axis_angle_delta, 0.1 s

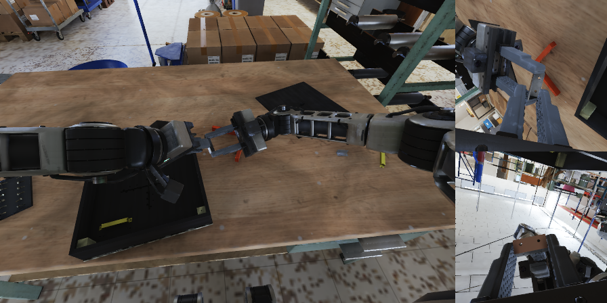R 430 -1 930, -33 95 1, -83 -28 -47, 36. L 404 26 958, 54 -56 -63, 9 78 -62, 14. Base. Head -5 50. Camera 117 -7 1274, 64 -6 -76, -10 -100 0

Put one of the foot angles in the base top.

right position: 0.0 0.0 0.0; gripper: 2.0
left position: 0.6 -0.7 -0.7; rotation: 1.00 -0.08 -0.02 0.5
head: 0.1 -0.1
